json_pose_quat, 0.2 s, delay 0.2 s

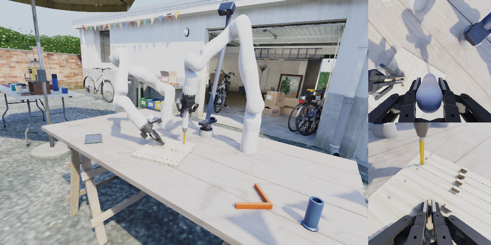R 379 -78 36, -49 52 -70, 67 74 8, 6. L 263 2 200, -23 -27 -94, -74 67 -1, 36. Camera 1170 656 466, -78 -57 -27, -60 80 6
{"right": {"position": [0.379, -0.078, 0.036], "rotation": [0.346, -0.319, -0.865, -0.176], "gripper": 0.006}, "left": {"position": [0.263, 0.002, 0.200], "rotation": [0.162, 0.400, -0.898, 0.077], "gripper": 0.036}}

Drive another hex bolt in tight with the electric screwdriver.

{"right": {"position": [0.379, -0.078, 0.029], "rotation": [0.342, -0.320, -0.866, -0.177], "gripper": 0.008}, "left": {"position": [0.263, 0.004, 0.213], "rotation": [0.161, 0.400, -0.899, 0.078], "gripper": 0.000}}
